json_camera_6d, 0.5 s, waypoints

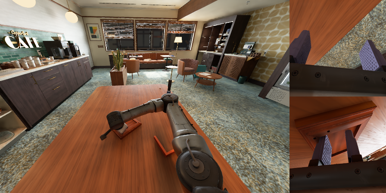R -158 210 645, -5 52 85, -81 -51 27, 29. L -431 511 -114, 0 88 48, -83 26 -48, 94. Base. Head -84 29. Camera 533, 0 -88 -48
{"right": {"position": [-0.158, 0.210, 0.645], "rotation": [-0.578, 0.684, -0.444, -0.815, -0.515, 0.268], "gripper": 0.029}, "left": {"position": [-0.431, 0.511, -0.114], "rotation": [0.551, 0.399, -0.733, -0.834, 0.264, -0.484], "gripper": 0.094}, "base": [0.000, 0.000, 0.000], "head": [-1.460, 0.501]}

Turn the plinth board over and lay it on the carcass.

{"right": {"position": [-0.158, 0.201, 0.639], "rotation": [-0.578, 0.680, -0.450, -0.814, -0.513, 0.271], "gripper": 0.030}, "left": {"position": [-0.430, 0.511, -0.116], "rotation": [0.551, 0.398, -0.734, -0.835, 0.263, -0.484], "gripper": 0.094}, "base": [0.000, 0.000, 0.000], "head": [-1.459, 0.502]}
